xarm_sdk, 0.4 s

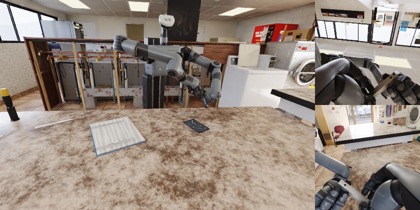R 532 -72 991, -44 49 -75, 76 65 -2, 12, tips 17 32 124, 25 61 124, 6 60 124, -13 41 67. L 496 -34 1007, 41 -50 77, 75 66 3, 6, tips 17 -34 123, 24 -57 124, 6 -56 125, -14 -43 56. Base. Camera 1192 -722 1245, -79 47 -38, 50 86 2
right.set_servo_cartesian([531.5, -71.8, 990.7, -178.4, -41.1, 129.2])
right.set_gripper_position(103)
right.move_thumb(16.5, 32.2, 123.8)
right.move_index(24.8, 60.8, 124.3)
right.move_middle(5.6, 59.9, 124.3)
right.move_ring(-13.1, 40.6, 67.0)
left.set_servo_cartesian([495.7, -33.9, 1006.9, 2.4, 39.9, -46.9])
left.set_gripper_position(53)
left.move_thumb(16.9, -34.3, 123.5)
left.move_index(24.4, -57.1, 124.5)
left.move_middle(5.6, -56.5, 124.6)
left.move_ring(-13.6, -42.8, 56.2)
base.move(0.0, 0.0, 0.0)

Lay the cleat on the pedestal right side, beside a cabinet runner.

right.set_servo_cartesian([531.6, -71.7, 990.7, -178.4, -41.1, 129.2])
right.set_gripper_position(59)
right.move_thumb(16.6, 31.4, 123.8)
right.move_index(24.5, 54.3, 124.4)
right.move_middle(5.6, 55.4, 124.6)
right.move_ring(-13.2, 40.6, 67.1)
left.set_servo_cartesian([495.4, -33.7, 1007.1, 2.4, 39.9, -47.0])
left.set_gripper_position(0)
left.move_thumb(17.7, -47.2, 119.5)
left.move_index(24.4, -50.8, 122.3)
left.move_middle(5.6, -50.2, 122.5)
left.move_ring(-13.4, -42.5, 56.5)
